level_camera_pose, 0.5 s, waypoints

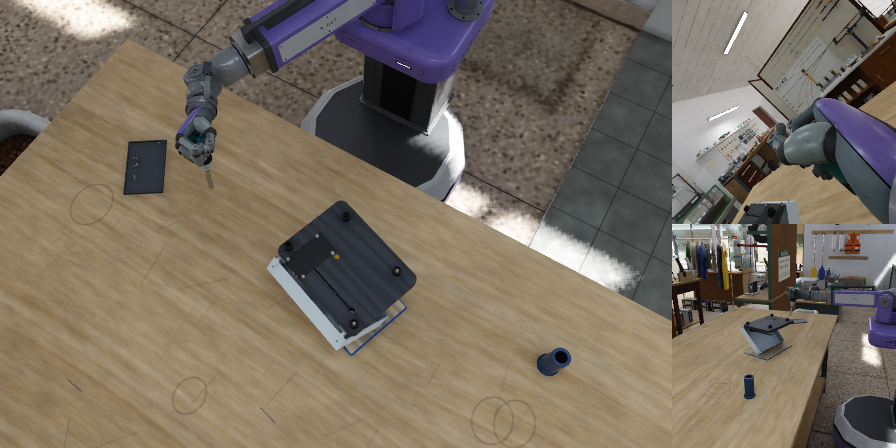R -254 1013 577, 67 -8 -74, -74 -21 -64, 0, tips 35 65 102, 18 32 74, 6 29 74, -9 26 68, -20 27 69. Base. Camera 1300, -2 92 39, 100 2 0
R436753394567492426426479436000t500500500i500500500m500500500r500500500l500500500 B500500500

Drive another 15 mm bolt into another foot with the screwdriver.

R397765413514491401403481488000t499501500i500499499r500500496l501500484
